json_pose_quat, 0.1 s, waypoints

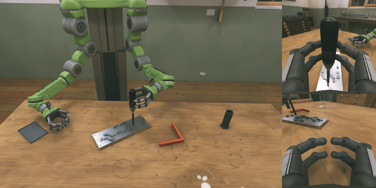R 502 -301 40, 70 67 -26, 69 -72 -1, 7, tips 18 -12 130, 18 11 131, -18 12 130, -18 -11 131. L 565 71 188, 42 -90 -12, -90 -43 0, 26, tips 18 21 146, 18 -21 145, -18 -21 145, -18 21 146. Base. Camera 1292 -64 717, -81 20 -55, 23 97 1
{"right": {"position": [0.502, -0.301, 0.040], "rotation": [0.230, -0.739, -0.293, -0.562], "gripper": 0.007, "thumb": [0.018, -0.012, 0.130], "index": [0.018, 0.011, 0.131], "middle": [-0.018, 0.012, 0.130], "ring": [-0.018, -0.011, 0.131]}, "left": {"position": [0.565, 0.071, 0.188], "rotation": [0.354, 0.630, -0.402, 0.562], "gripper": 0.026, "thumb": [0.018, 0.021, 0.146], "index": [0.018, -0.021, 0.145], "middle": [-0.018, -0.021, 0.145], "ring": [-0.018, 0.021, 0.146]}, "base": [0.000, 0.000, 0.000]}

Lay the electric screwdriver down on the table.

{"right": {"position": [0.502, -0.301, 0.041], "rotation": [0.228, -0.739, -0.299, -0.559], "middle": [-0.018, 0.011, 0.130]}, "left": {"position": [0.565, 0.072, 0.214], "rotation": [0.358, 0.629, -0.398, 0.564], "gripper": 0.012, "thumb": [0.018, -0.009, 0.131], "index": [0.019, 0.021, 0.122], "middle": [-0.017, 0.019, 0.123], "ring": [-0.017, -0.022, 0.120]}}
